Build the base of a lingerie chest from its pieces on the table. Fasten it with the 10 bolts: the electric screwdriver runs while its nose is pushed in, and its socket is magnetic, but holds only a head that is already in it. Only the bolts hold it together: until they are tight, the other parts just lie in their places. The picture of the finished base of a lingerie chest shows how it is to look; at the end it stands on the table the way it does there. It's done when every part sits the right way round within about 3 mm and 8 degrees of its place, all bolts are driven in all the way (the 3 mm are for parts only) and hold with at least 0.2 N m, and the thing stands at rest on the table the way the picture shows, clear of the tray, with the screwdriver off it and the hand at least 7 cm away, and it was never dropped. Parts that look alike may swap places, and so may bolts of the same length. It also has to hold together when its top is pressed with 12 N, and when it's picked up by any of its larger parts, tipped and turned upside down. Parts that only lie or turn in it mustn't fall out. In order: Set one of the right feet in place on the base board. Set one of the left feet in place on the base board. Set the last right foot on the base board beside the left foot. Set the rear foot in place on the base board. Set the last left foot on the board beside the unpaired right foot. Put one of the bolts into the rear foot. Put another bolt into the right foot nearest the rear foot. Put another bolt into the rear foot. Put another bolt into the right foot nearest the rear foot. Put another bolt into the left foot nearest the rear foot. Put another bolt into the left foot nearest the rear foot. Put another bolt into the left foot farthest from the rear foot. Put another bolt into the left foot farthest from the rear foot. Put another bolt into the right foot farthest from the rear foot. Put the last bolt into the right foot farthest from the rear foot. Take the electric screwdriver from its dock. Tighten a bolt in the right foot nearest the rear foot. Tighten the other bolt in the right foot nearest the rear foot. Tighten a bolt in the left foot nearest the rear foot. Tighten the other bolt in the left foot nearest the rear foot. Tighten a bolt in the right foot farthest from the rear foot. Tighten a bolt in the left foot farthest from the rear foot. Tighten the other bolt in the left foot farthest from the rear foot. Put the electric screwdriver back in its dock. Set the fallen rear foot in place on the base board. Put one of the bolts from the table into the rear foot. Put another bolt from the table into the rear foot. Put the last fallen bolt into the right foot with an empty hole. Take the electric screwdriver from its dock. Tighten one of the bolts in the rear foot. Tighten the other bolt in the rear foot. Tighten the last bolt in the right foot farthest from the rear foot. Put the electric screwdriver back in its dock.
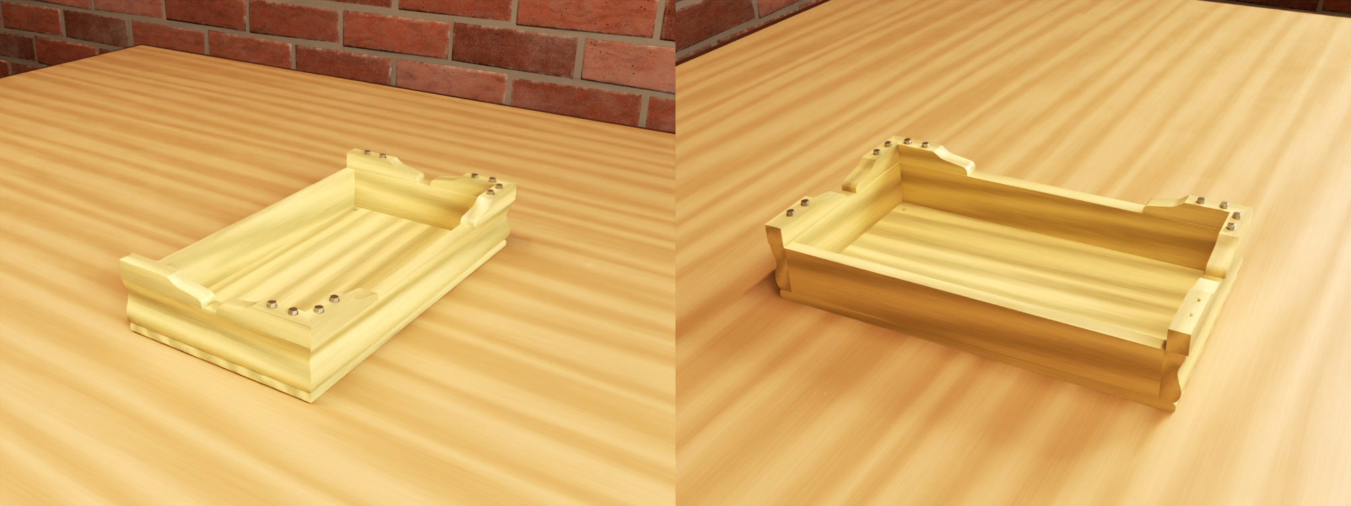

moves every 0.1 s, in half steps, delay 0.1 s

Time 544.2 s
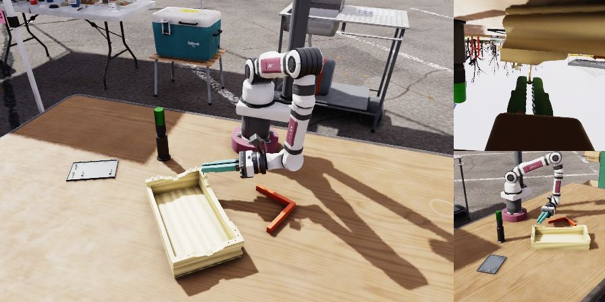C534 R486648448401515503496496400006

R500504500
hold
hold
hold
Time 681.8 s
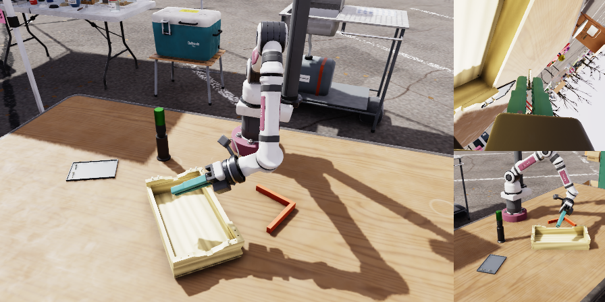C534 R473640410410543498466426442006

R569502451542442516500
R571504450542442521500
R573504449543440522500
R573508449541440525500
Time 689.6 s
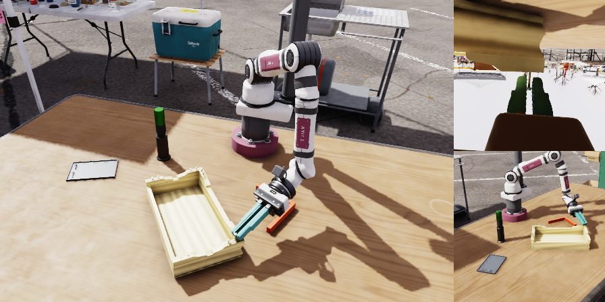C534 R510650385430529434568497427006

R500504500
hold
hold
hold
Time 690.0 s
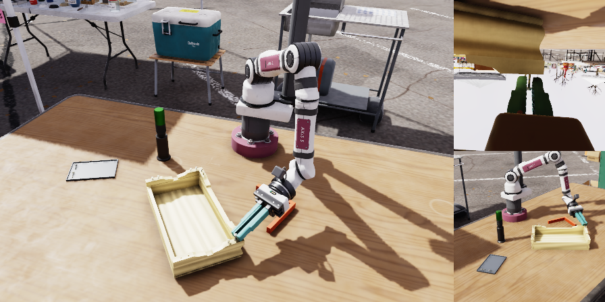C534 R510650385430529434568497427006

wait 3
R500502500
hold
R500502500
R500502500500500500505
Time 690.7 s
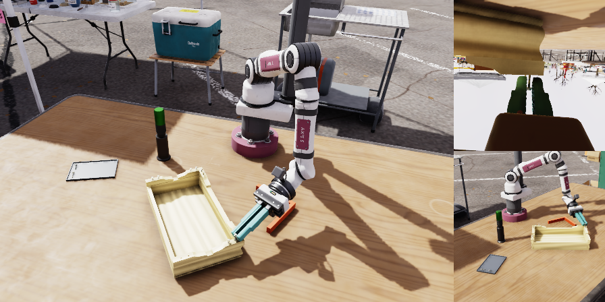C534 R510651385430529434568497427006

hold
hold
hold
hold
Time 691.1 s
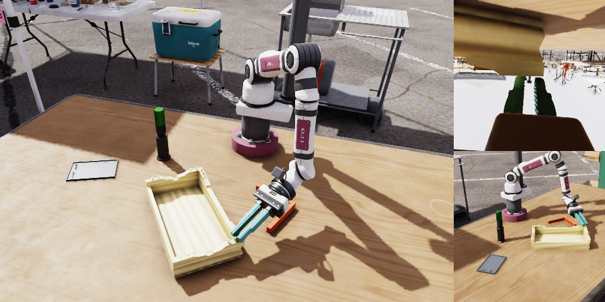C534 R510651385430529434568497427011

hold
hold
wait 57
R500498500
R500492500
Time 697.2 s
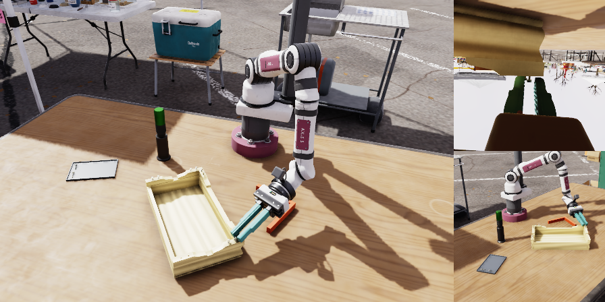C534 R510651385430529434568497427011

R495484504500504500500
R486472509503510501500
R470464518504520500500
R450460532507532502500
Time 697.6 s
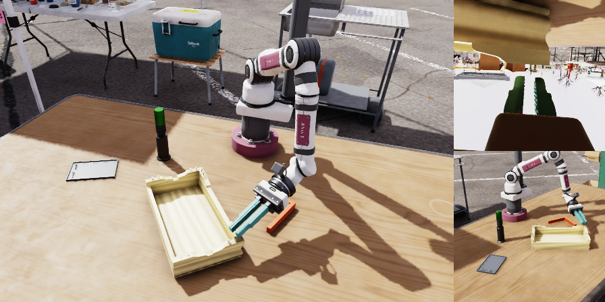C534 R508647387428530438565498424011

R433462544508544499504
R419468556511552496500
R411474563511556489500
R408480569508558486500
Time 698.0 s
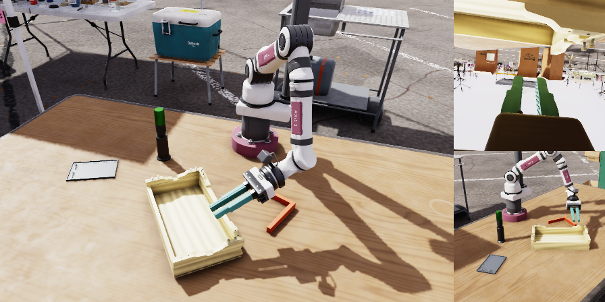C534 R494640396413535464539503408015

R406486569505558485500
R406492569504556482500
R408496567500556478500
R411500565497556475503
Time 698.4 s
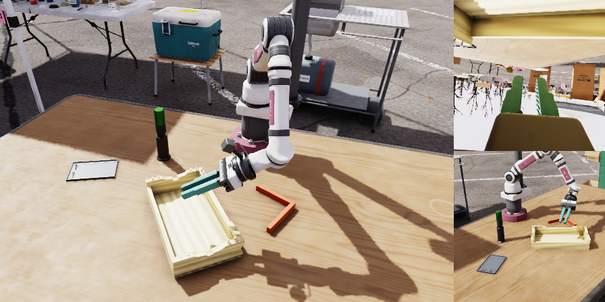C534 R475637410412547500501503400015

R411502565495554474500
R414502562492552473500
R416504559488550473497
R416506559485548471500
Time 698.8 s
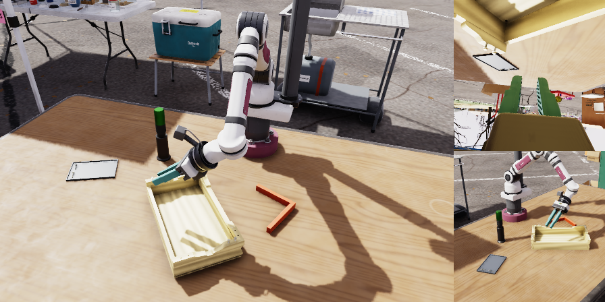C534 R457637423428563529465502406018

R416508559483548472500
R417510557481546471497
R418512554477544472500
R417512552473544474500
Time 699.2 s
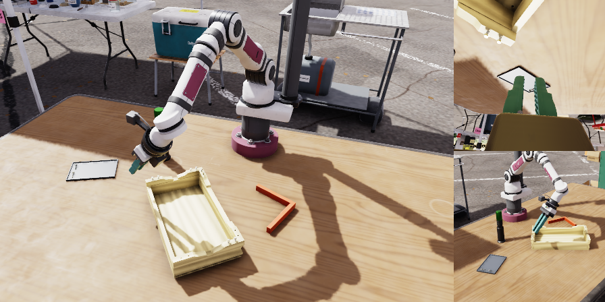C534 R440639434455580539436502423012

R416514551469542475500
R416514549466540477500
R418516548464538477500
R415518547460536479500
